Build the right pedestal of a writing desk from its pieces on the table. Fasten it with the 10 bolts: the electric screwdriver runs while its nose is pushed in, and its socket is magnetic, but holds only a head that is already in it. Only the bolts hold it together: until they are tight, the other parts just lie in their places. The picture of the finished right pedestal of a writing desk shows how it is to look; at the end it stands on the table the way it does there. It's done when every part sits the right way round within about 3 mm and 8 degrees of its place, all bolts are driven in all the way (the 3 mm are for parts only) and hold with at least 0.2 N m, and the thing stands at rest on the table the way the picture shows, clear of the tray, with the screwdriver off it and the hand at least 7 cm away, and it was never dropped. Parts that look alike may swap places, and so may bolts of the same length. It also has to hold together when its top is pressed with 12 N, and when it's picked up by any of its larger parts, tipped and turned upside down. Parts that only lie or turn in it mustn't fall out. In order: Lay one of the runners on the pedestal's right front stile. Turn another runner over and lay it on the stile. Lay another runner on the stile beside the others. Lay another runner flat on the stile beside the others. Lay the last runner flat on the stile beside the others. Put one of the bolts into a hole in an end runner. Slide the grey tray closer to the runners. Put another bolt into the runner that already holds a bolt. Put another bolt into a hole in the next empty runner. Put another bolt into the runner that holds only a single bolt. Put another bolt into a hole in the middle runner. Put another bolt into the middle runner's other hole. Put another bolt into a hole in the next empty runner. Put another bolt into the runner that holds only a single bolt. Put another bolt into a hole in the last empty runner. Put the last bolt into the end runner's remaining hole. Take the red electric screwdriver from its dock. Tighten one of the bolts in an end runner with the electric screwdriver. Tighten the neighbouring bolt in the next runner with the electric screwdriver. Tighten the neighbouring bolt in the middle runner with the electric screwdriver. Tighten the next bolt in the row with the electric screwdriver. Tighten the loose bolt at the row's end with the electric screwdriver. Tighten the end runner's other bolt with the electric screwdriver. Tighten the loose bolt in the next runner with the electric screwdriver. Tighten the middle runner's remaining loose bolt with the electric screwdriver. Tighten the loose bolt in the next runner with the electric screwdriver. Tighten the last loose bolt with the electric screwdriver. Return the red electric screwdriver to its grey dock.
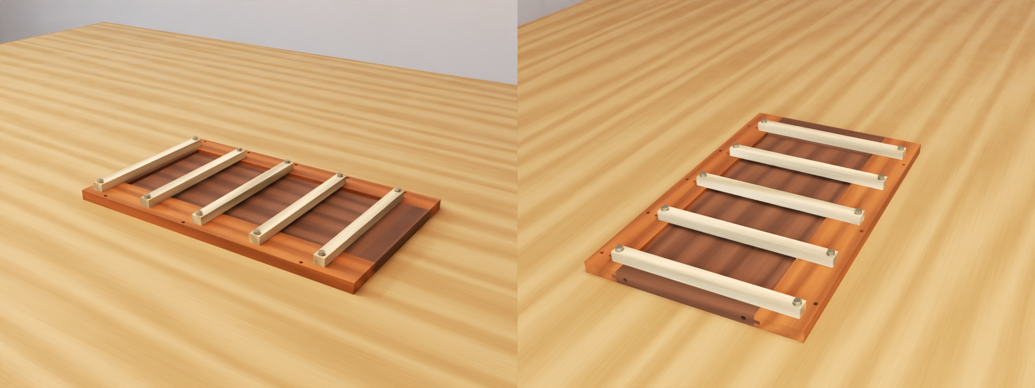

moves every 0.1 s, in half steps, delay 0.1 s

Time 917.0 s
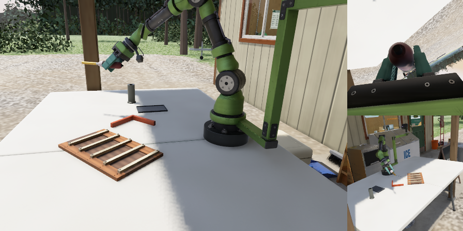C519 R428542525428569492471460413035e525472484

R505488558440554494500
R506488560440554494500
R508488561438554494500
R511490559438556494500
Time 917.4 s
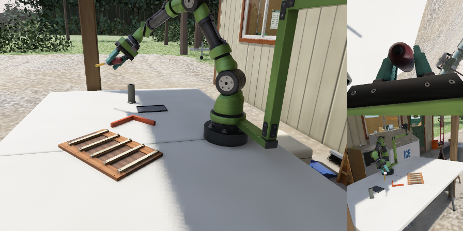C519 R429539538428569490441432457035e521475488

R511490559440556492500
R511488557440554492500
R513488560440554492500
R514488562439554490500
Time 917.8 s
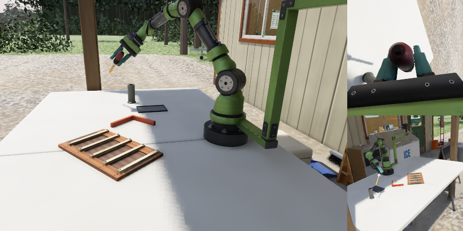C519 R432537550428569488430430517035e516480494

R515488560439554490500
R519488561439554490500
R521488561439554490500
R522490562441554490500
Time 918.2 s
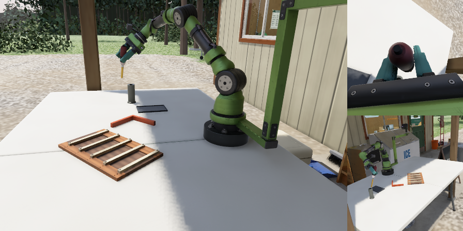C519 R435535564429568485443456570035e512487502

R519492557445550491500e486548542
R517494550451544492500
R509494534463532493500e491542533
R507494524476522495500
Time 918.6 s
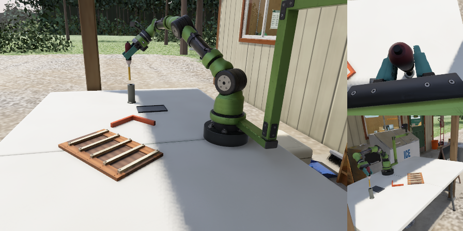C519 R439533575428567483471493595035e510497512

R504504511488512498500
R501514504e490512500
R500532502
R500548502500500500500
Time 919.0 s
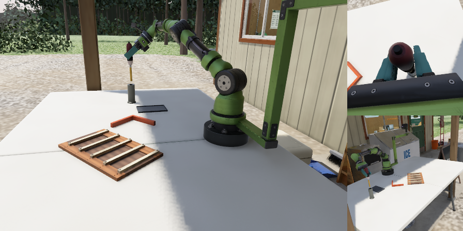C519 R440535577428567483478501598035e509501515

R500562502
R498572500
R500570500
R502564500
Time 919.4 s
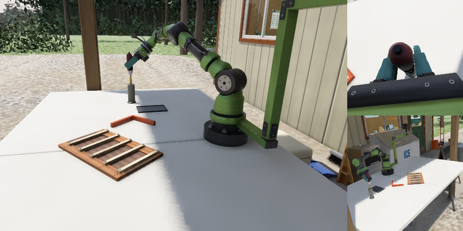C519 R440549578428567483478501598035e506504514

R500550500
R500532500
R500516500
hold
